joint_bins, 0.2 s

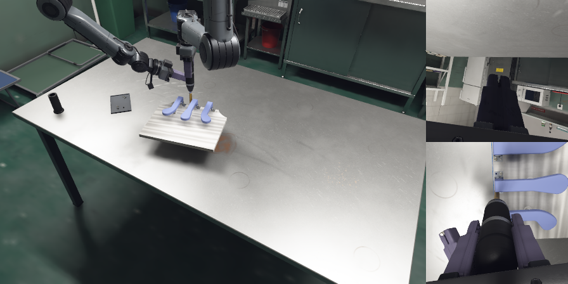R joints -16 13 -42 107 16 -87 -77, 238 -68 253, -1 1 -100, -97 -26 0, 36. L joints 2 23 -66 69 8 11 18, 324 4 164, 53 -70 -47, 80 60 0, 2. Torso joints 760. Base. Camera -762 -586 900, 68 28 -68, 39 -92 1

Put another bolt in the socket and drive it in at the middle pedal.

128 128 128 128 128 128 128 0 128 128 128 128 128 128 128 0 128 128 128 128
